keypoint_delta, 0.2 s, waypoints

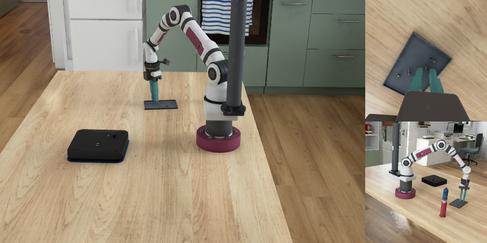R -116 862 2192, 7 100 4, -57 0 82, 13. Camera 893, 0 41 91, 100 -1 0

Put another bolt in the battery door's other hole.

R505511503501500500501500500
